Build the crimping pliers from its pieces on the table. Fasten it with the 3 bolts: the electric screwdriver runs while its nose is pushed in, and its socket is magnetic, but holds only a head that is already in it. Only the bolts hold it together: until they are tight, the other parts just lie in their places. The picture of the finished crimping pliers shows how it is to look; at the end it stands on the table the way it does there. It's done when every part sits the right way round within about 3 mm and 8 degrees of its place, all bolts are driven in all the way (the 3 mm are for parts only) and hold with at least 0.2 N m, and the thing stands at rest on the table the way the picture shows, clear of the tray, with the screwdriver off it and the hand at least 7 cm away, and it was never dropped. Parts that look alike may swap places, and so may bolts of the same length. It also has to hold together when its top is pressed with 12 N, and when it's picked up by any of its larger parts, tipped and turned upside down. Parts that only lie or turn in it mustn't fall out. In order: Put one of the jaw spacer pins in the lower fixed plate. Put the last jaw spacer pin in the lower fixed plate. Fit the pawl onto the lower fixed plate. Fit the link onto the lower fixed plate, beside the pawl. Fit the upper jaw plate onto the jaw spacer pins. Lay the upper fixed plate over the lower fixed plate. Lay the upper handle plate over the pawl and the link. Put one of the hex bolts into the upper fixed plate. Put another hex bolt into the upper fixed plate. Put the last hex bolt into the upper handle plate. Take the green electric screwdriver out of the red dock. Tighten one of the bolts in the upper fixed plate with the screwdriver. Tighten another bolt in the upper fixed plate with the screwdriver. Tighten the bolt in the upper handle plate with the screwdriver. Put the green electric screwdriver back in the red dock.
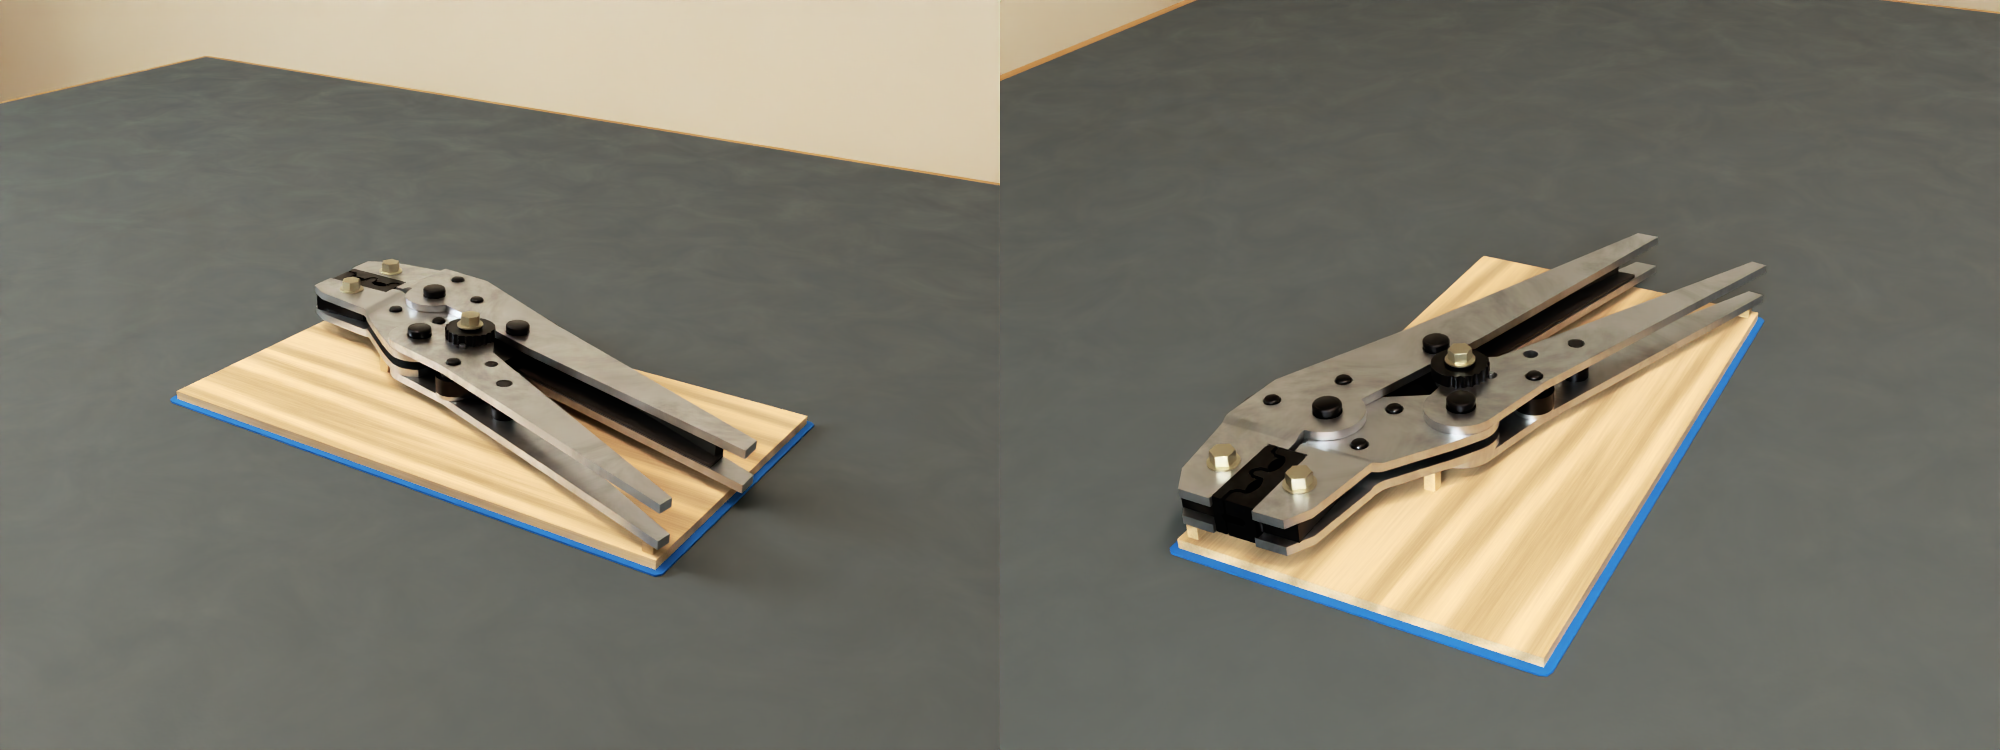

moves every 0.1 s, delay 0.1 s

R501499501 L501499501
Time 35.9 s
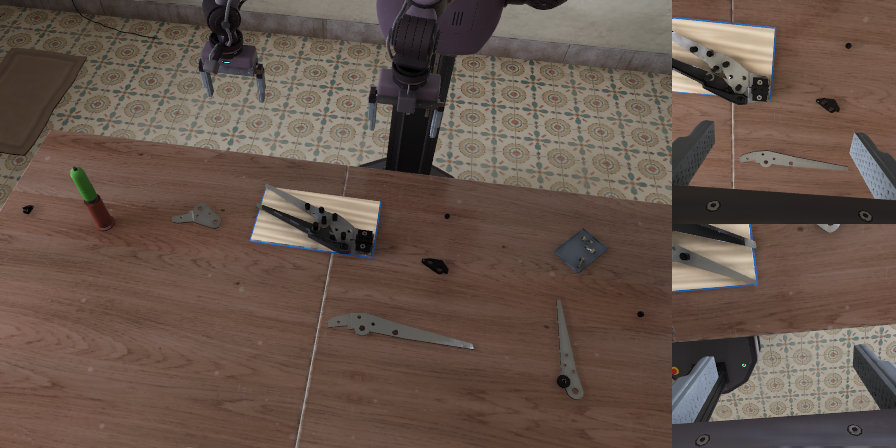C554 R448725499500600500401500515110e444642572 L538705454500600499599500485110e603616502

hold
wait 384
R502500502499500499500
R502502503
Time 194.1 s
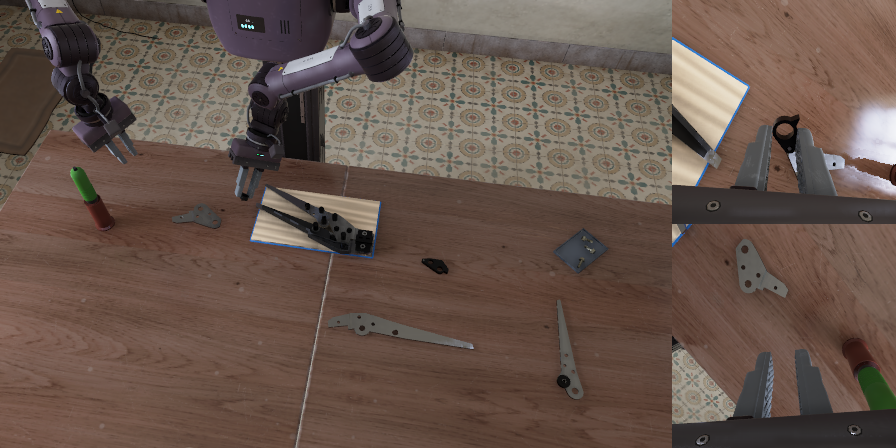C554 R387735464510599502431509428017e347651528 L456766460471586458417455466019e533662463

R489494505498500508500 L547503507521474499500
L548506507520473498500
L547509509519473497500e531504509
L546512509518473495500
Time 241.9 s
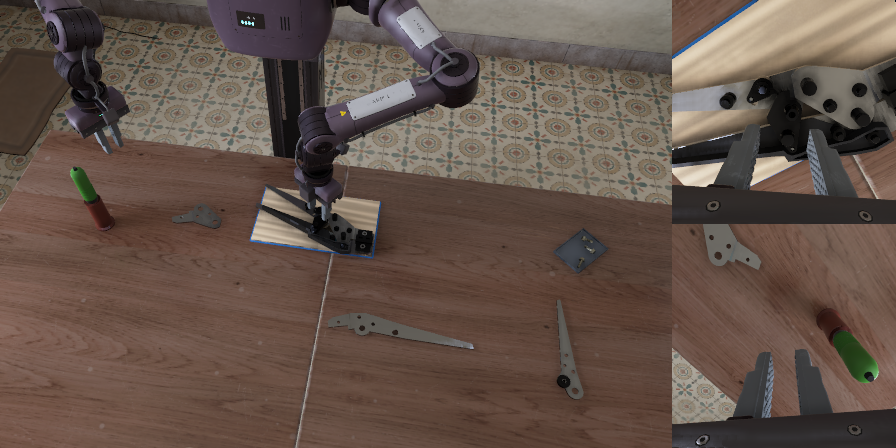C554 R383733466500600500431500428017e347648529 L495777457500600500571500430038e563685472

hold
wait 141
R501500501500500500540 L501499501
R504504501500499500540 L504495500e501494500
R508509500500497500540 L507490498
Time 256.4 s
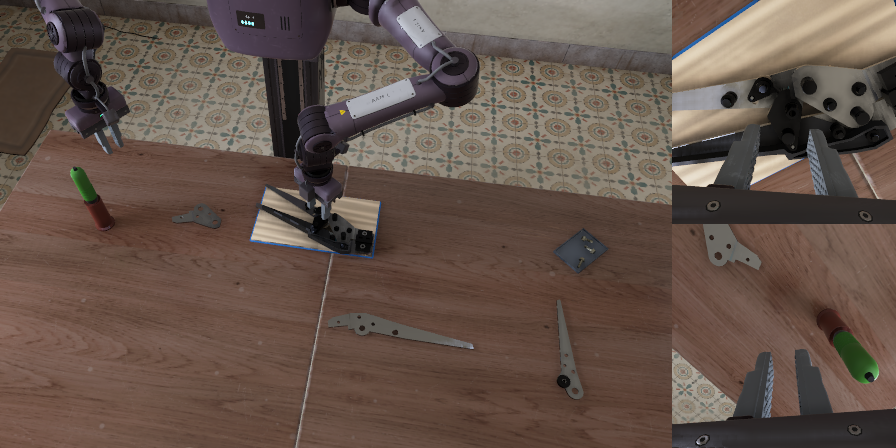C554 R383734466500600500431500427018e347648528 L496776457500600500571500430038e563684472

R515516500500494500540 L513482496e509480504
R522523501500491500540e507504482 L520476495e513470507
R528529502499489500529 L524468492e515463511
R532533503499487500500 L526462492500500500500e516462516
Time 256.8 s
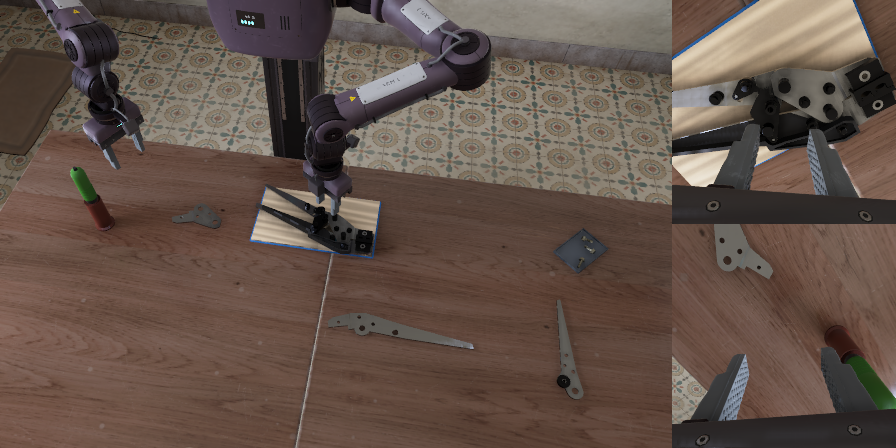C554 R392744466500600500441500419073e349650522 L503766454500600500571500430038e569672476

R533533501500486500500 L527458491e516462519
R532534500500486500500e515514465 L529459491500500500500e516467521
R531536500500486500500 L529460491e515475522
R531538502500487500500 L528461491500500500500e513480521
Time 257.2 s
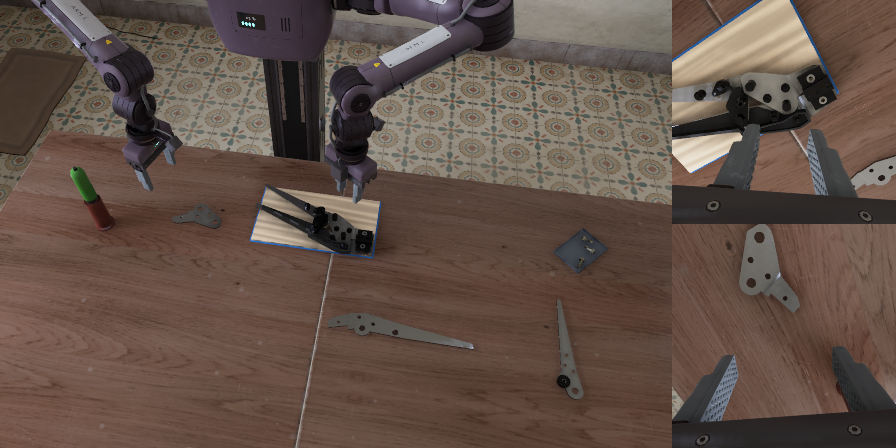C554 R406760466500600501460500408076e356656507 L516748449500600499571500430038e577658486

R528535503499489499500 L525466493e510483518
R524532503499490499500 L522472495
R516529502500493500500e512523483 L516479497e504493509
R509524501500496500500e505525490 L510485497
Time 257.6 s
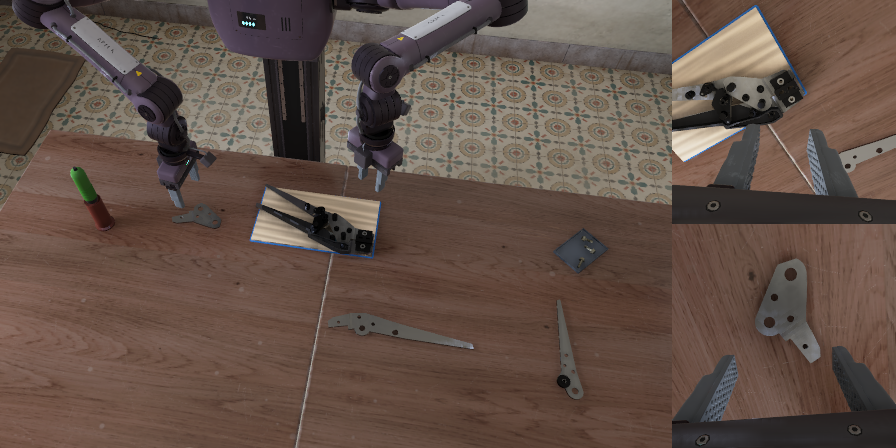C554 R417775466500600501475501403076e364664496 L526735446499600499571500430038e581653493

R502517502 L504492499
R499510502
R499504501
hold
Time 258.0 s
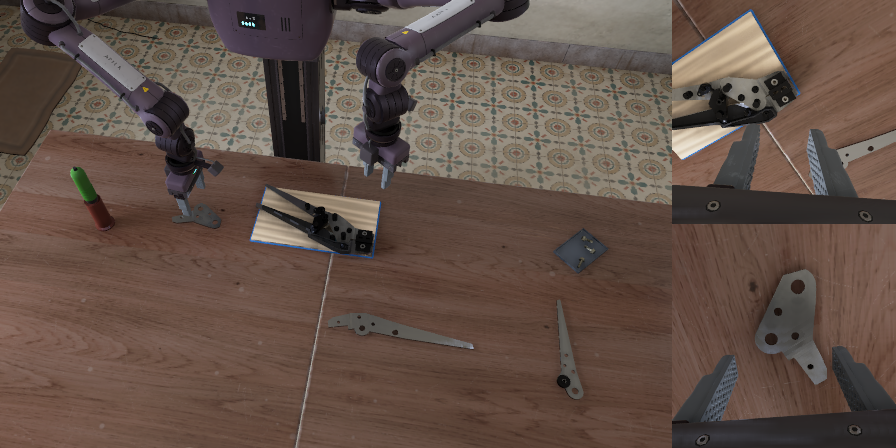C554 R418780467500600501476501403076e364669495 L527733446500600500571500430038e581652494

hold
hold
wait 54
R500503501
R501507500e500510499
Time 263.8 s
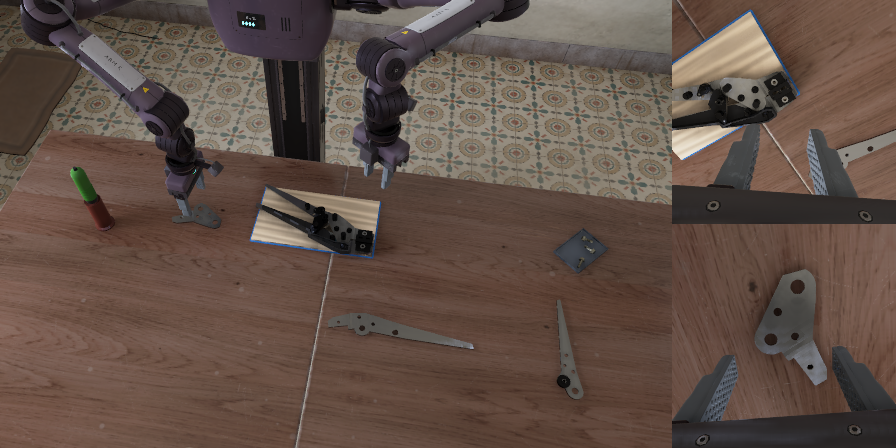C554 R418781466500600500476500403076e364669495 L527733446500600499571500430038e581652494

R501513500e500518499 Le498497499
R501519499499499500500
R501522499 L499499501
R500522501
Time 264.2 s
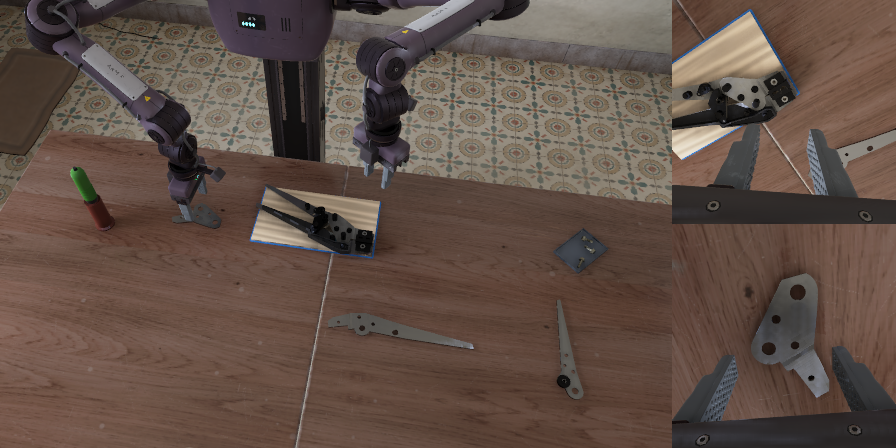C554 R419788466500600500477500403076e365676494 L527733445500600499571500430038e581651494

R500516501
R500509502500500499500
R500504502
hold
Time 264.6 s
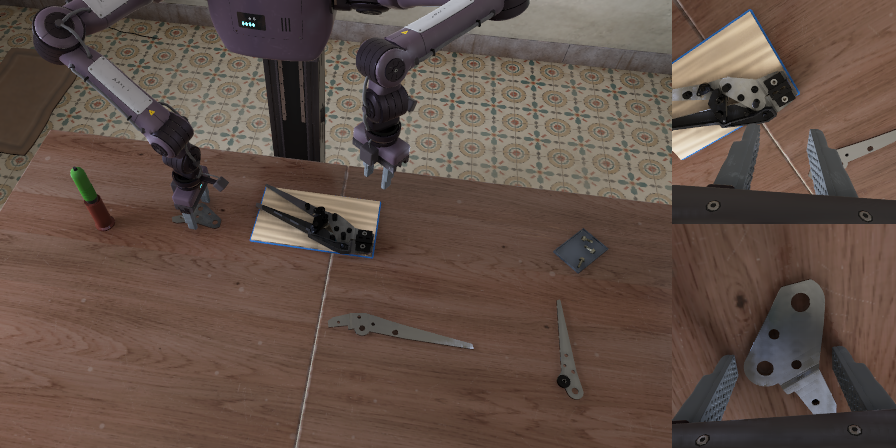C554 R419794466501600500477500403076e366679494 L527733445500600499571500430038e581651494

R499501501
R499501501500500500460
R499501501500500500460
R499501501500500500460
R499501501500500500460
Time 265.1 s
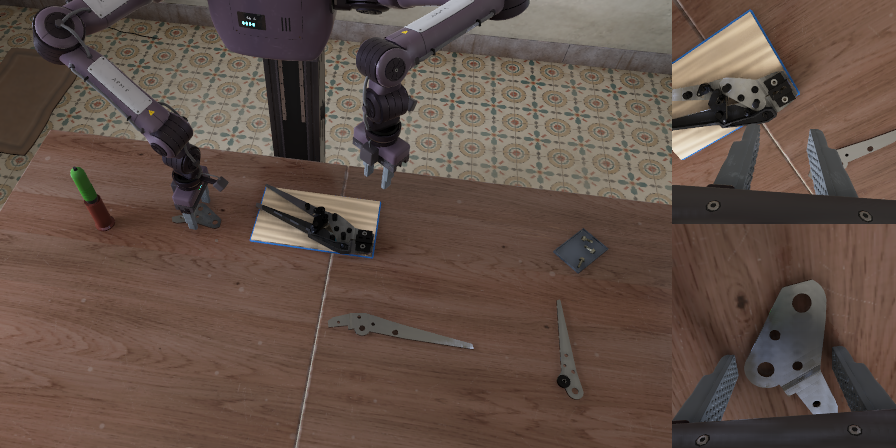C554 R419794466501600500477500403067e366679494 L527733445500600499571500430038e581651494

R499501501500500500460
R499501501500500500490
R499501501500500500490
R499499501500500500490
R499496501
R499490501
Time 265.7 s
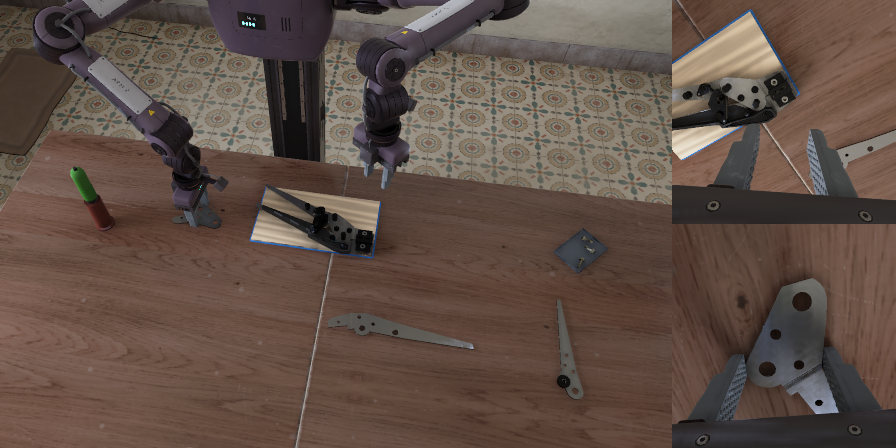C554 R419794466500600500477500403062e366679494 L527733445500600500571500430038e581651494

R500483502
R500475502
R499470501
R500470501
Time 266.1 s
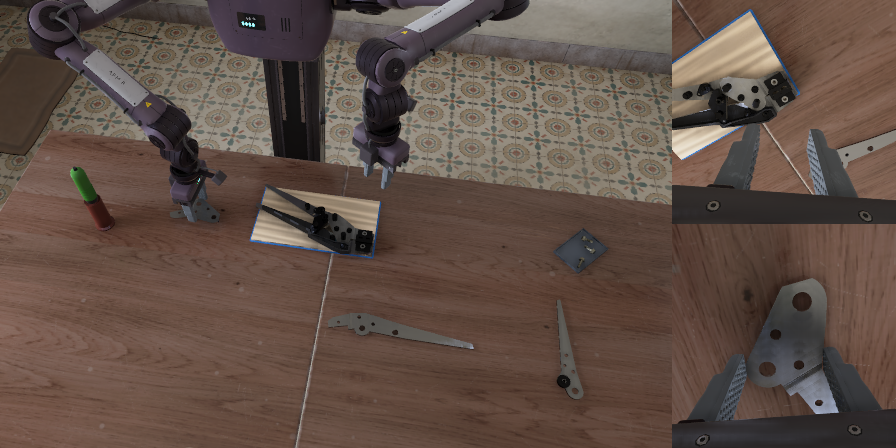C554 R419785466500600500477500403062e363674496 L527733445500600499571500430038e581651494

R500473502
R500480501e499487502
R499487500
R499493500
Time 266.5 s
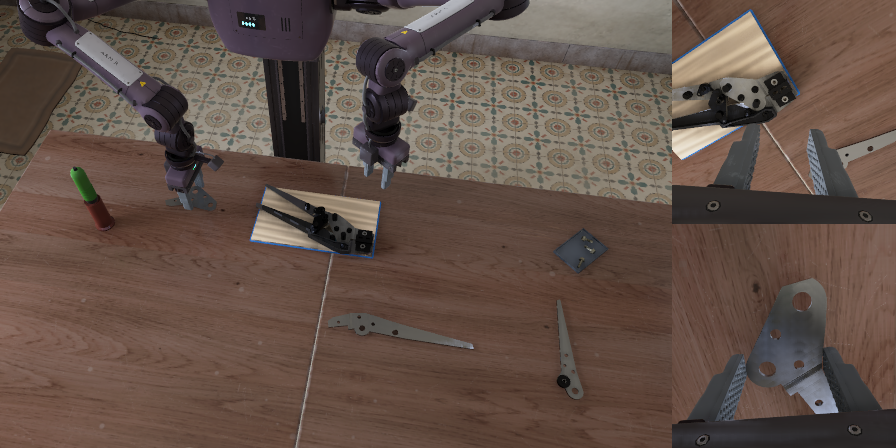C554 R419775466500600500477500403062e362669497 L527733445500600499571500430038e581651494

hold
hold
hold
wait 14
B500501500
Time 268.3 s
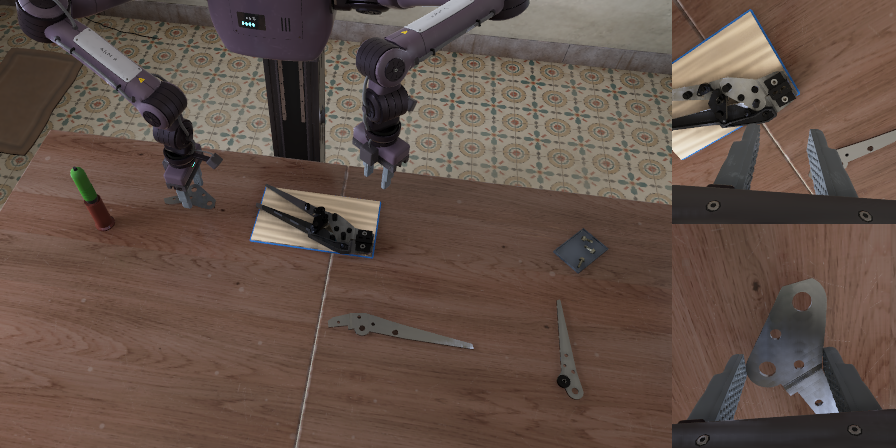C554 R418774466500600500477500403062e362668498 L527733445500600499571500430038e581651494

B501505500
B502512500
B502520500
B503528501
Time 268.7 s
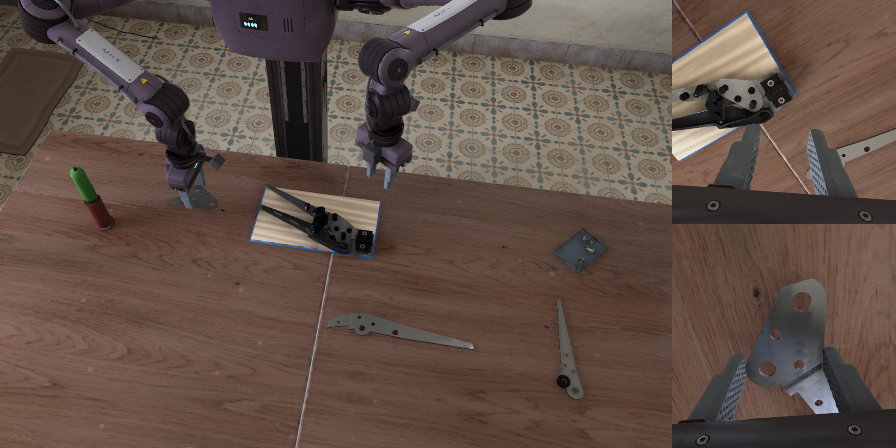C554 R422775465501600500477500403062e366668496 L530733444500600499571499430038e586651493

B504534501
B505540501
B506546501
B507551500
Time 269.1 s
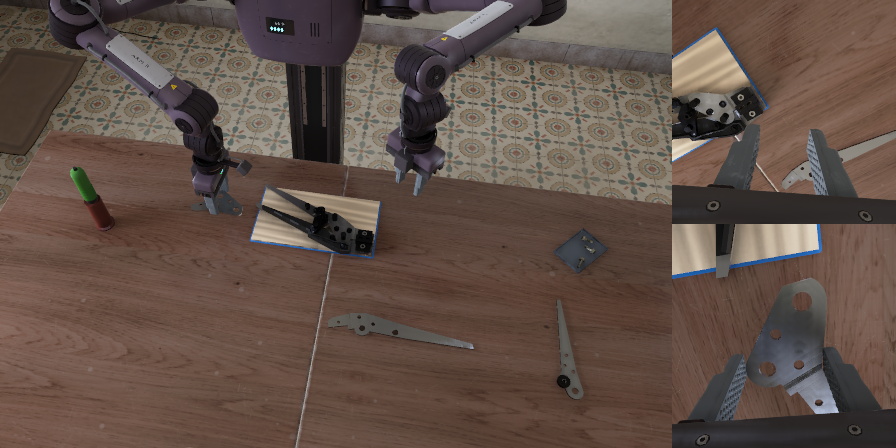C554 R440774460501600500477500403062e384668491 L549733440500600499571500430038e603651488

B507554500
B507558501
B508561501
B508562501
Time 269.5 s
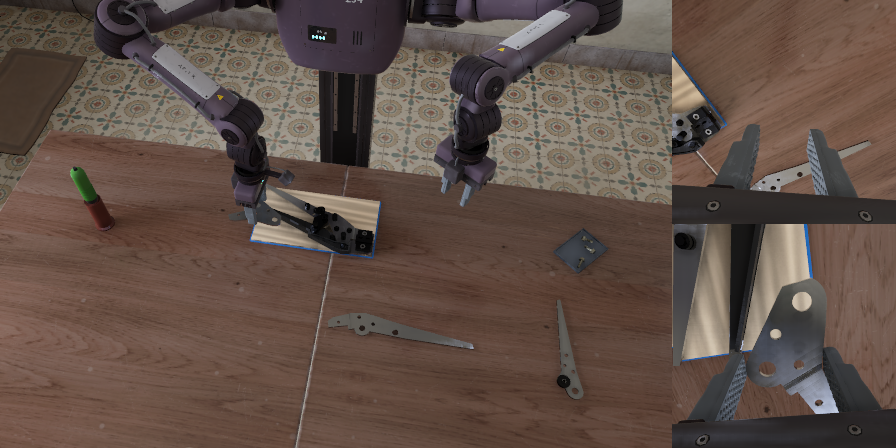C554 R465774453500600500477500403062e409668484 L574733433500600499571500430038e628651481

B508562501
B508562501
B508561501
B507558501
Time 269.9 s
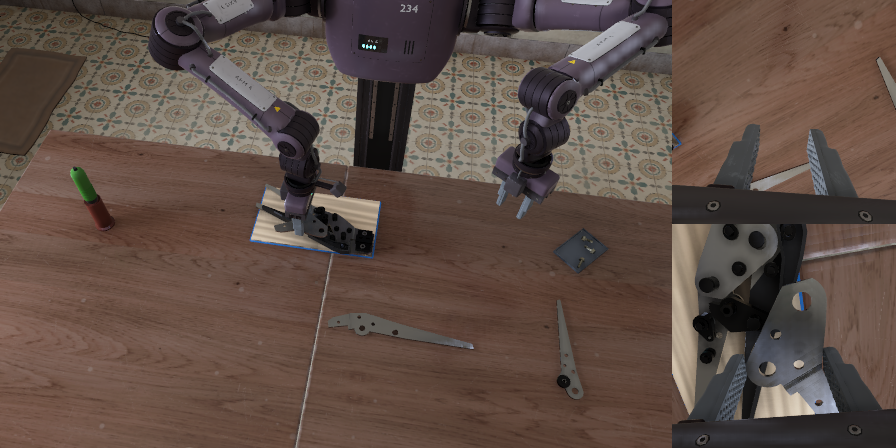C554 R496774444500600500478500403062e436668476 L605733424500600500572500430038e655651474

B507555501
B506551501
B506546501
B505541501
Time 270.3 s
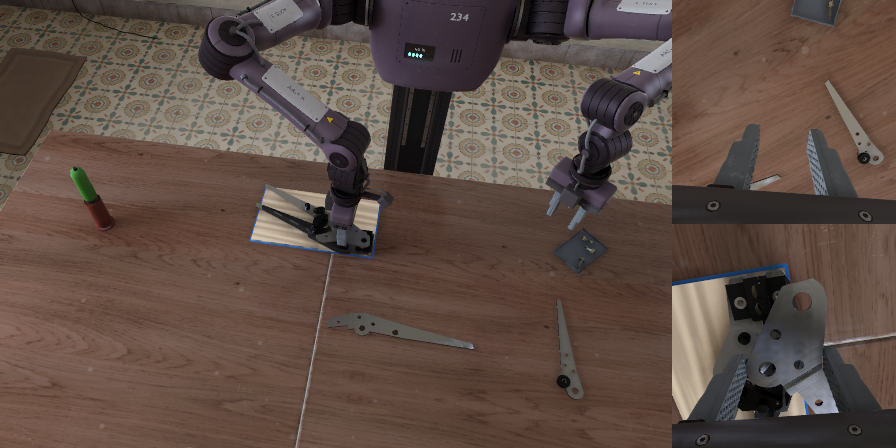C554 R516774439500600500478500402062e458668470 L624733419499600499572500430038e678651468

B504535500
B504528500
B503521500
B502513500
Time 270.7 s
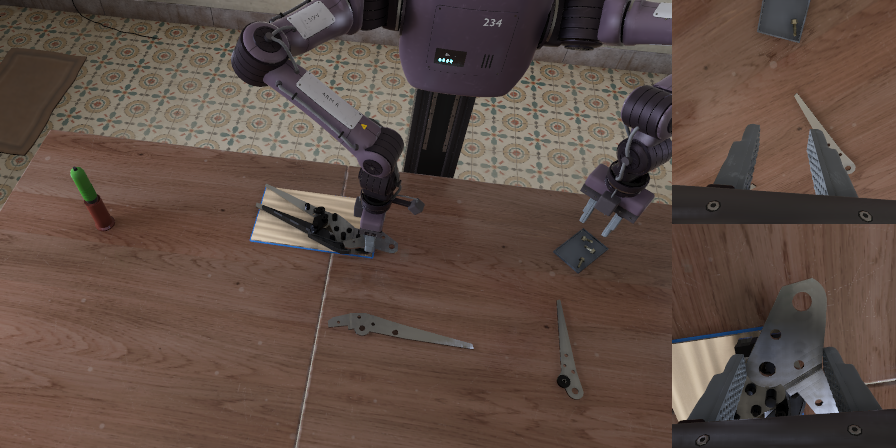C554 R529774435500600500478500402062e471668466 L637733416499600500572500430038e691651465

B501506500
hold
hold
hold
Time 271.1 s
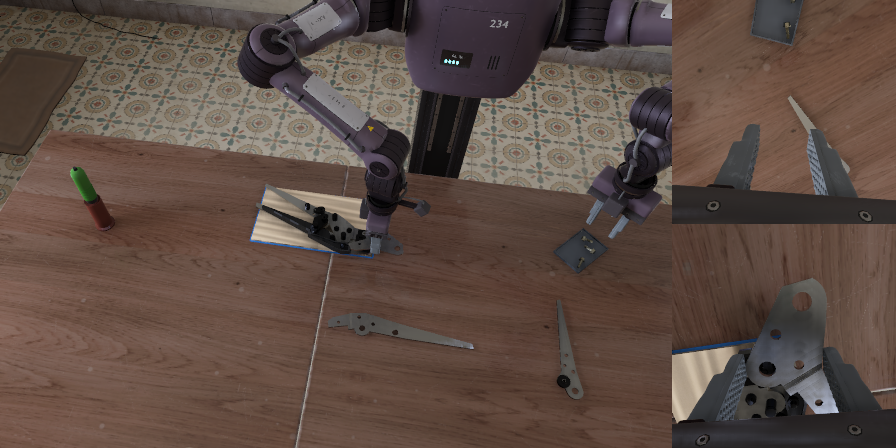C554 R529774435501600500478500402062e472668466 L638733415500600499572500430038e692651464

hold
hold
hold
hold
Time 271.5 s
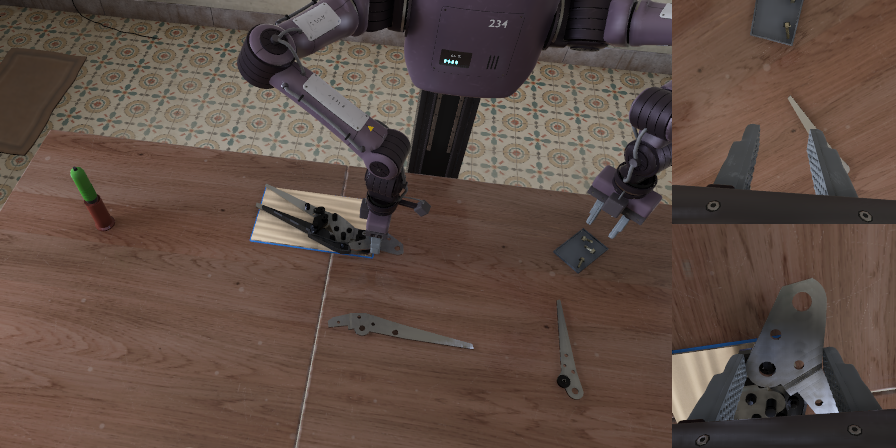C554 R530774435500600500478500402062e473668465 L638733415500600499572500430038e692651464

hold
hold
hold
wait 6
R499499502500497500500
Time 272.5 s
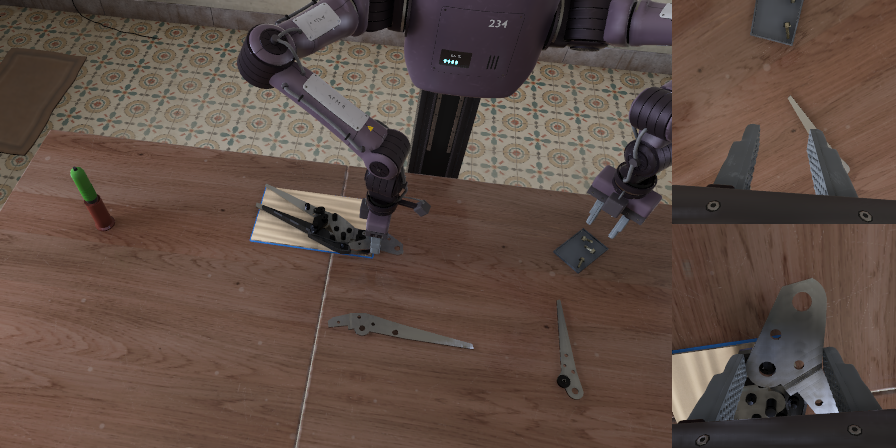C554 R530774435500600500478500402062e473668465 L638733415500600499572500430038e692651464

R498498502500493500500
R496496504500486500500
R494495505499478500500
R493494506499472500500
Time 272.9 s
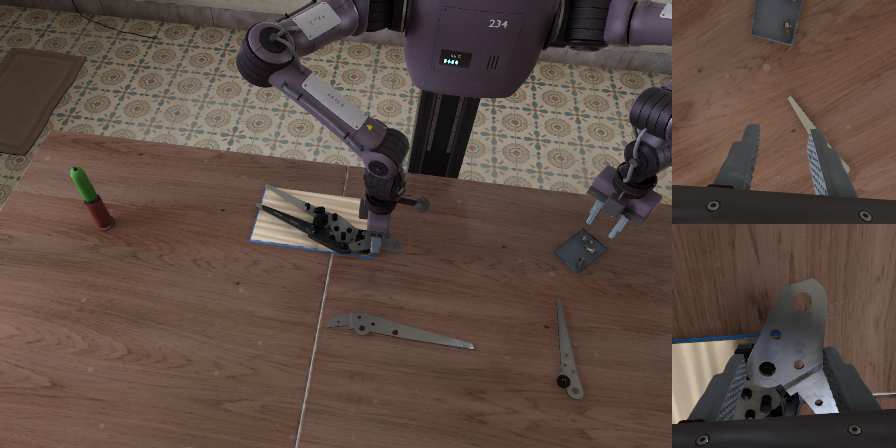C554 R529774436500600500494500400062e471667467 L638733415500600500572500430038e692651464

R492493507500468500500e497489505
R491493508500465500500
R491494508500464500500e491501509
R491496508500465500500
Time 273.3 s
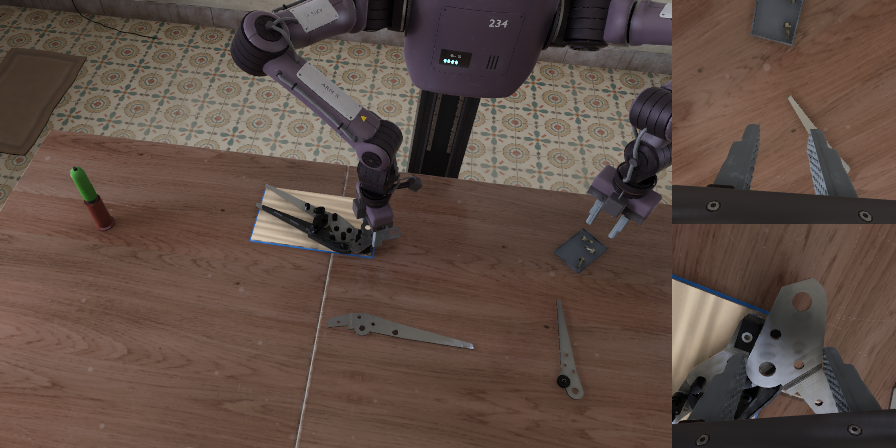C554 R525771439501600500544500410062e468664470 L638733415500600499572500430038e692651464

R490497508500465500500
R491497506500464500500e492504509
R492498506500464500500
R491499507500465500500
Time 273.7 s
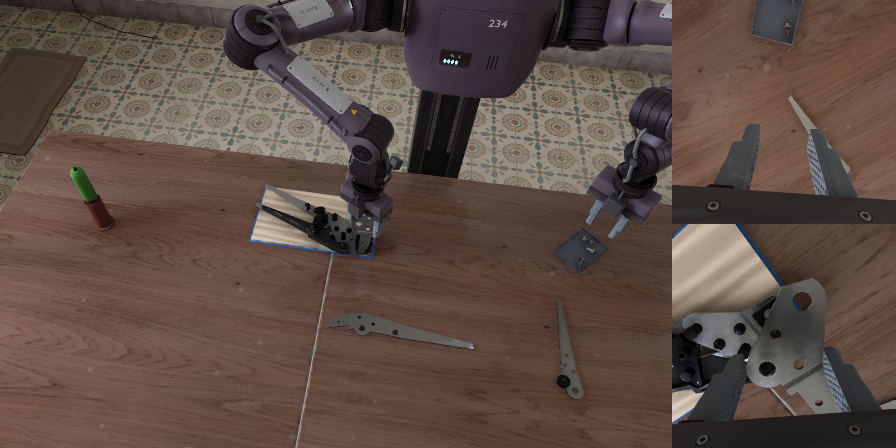C554 R521770442501600501588500452062e465665475 L638733415500600500572500430038e692652465

R491499507499465500500e492503508
R491501507499465500500
R491502507500464500500
R491503507500464500500e495504508
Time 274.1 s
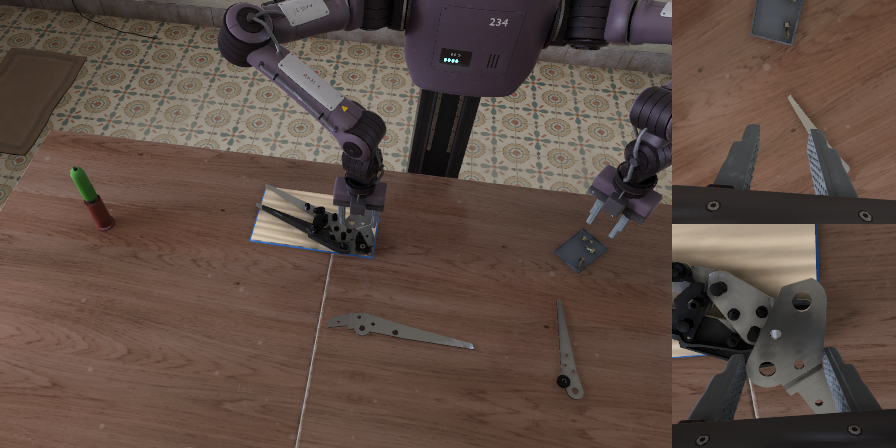C554 R517771444500600501600500498062e462666478 L638733415500600500572500430038e692651464

R491504507500465500500e492510510
R491506508500465500500
R491507508500465500500
R492510507500469500500e495511507
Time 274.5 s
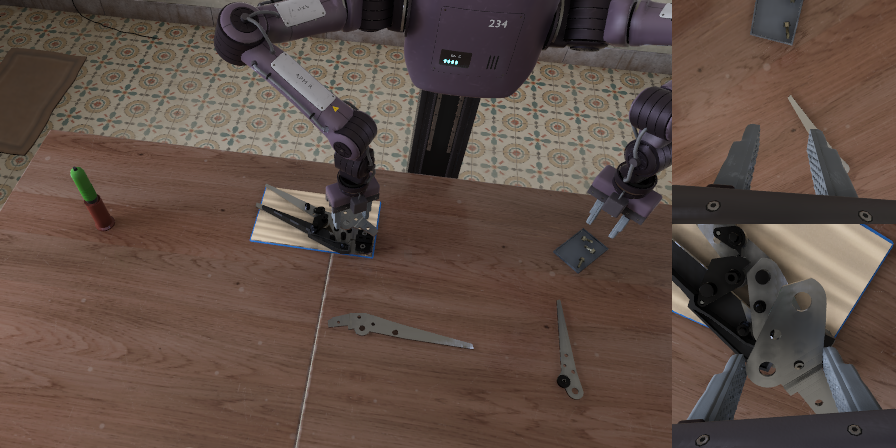C554 R513773447500600501586499551062e459669482 L638733415500600499572500430038e692651464

R494512505500475500500
R496514505500483500500
R498514503500491500500
R499512502500496500500e499511500
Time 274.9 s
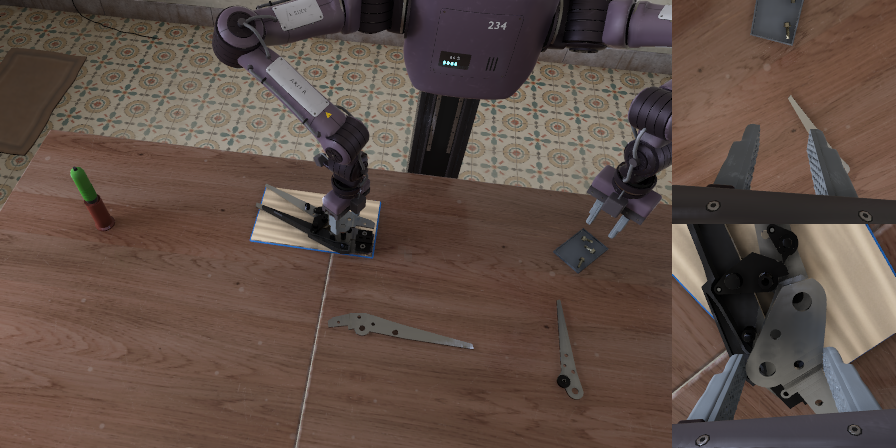C554 R511779449500600501565499576062e458673483 L638733415500600499572500430038e692652465

R500508502
R500504502
hold
R500499500
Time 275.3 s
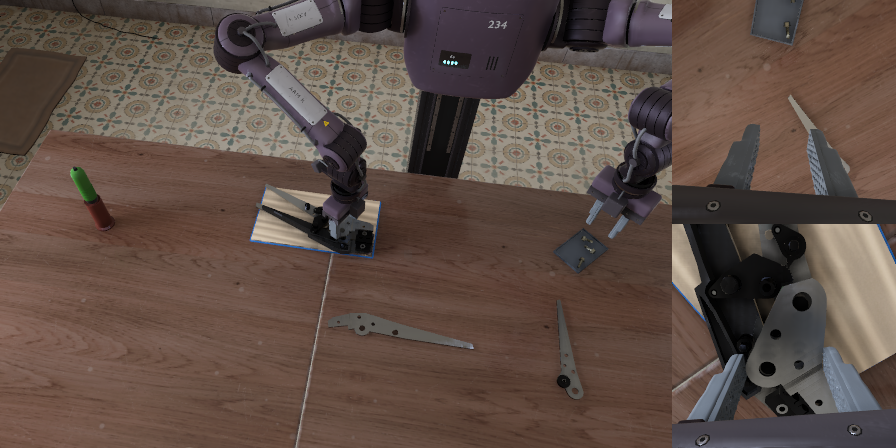C554 R511783450500600501563499578062e457676484 L638733415500600499572500430038e692652465

hold
hold
hold
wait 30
R501500500
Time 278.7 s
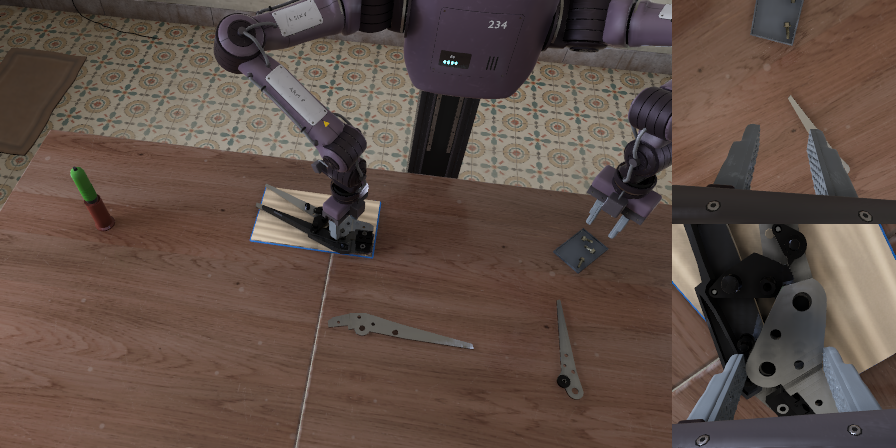C554 R511783450500600501563499578062e457676484 L638733415500600499572500430038e692652465

R502500500
R502501499
R501501499
R501501500
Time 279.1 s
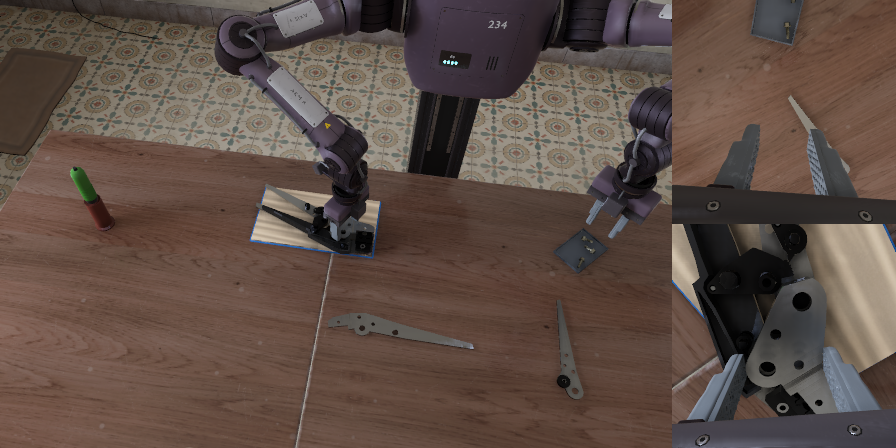C554 R512784449500600501563499578062e458676482 L638733415500600499572500430038e692652465

R501501501
R500501502
R500501501
R500501501
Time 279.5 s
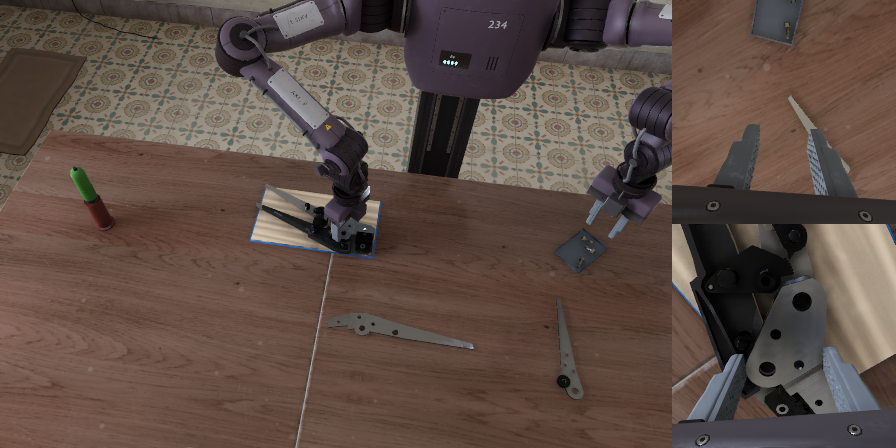C554 R512784449500600501563499578062e458677482 L638733415500600499572500430038e692652465

hold
R500501501
hold
R500502501500500499500
R500499501
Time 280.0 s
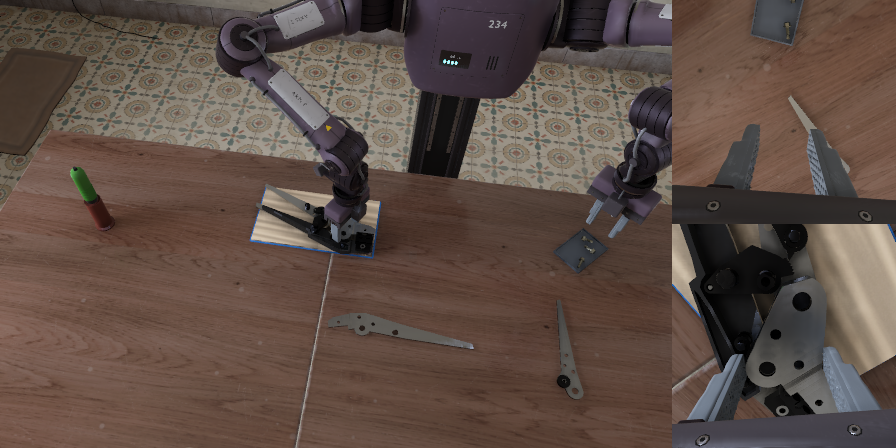C554 R512785449500600501563499578062e458677482 L638733415500600499572500430038e692652464

hold
hold
hold
hold
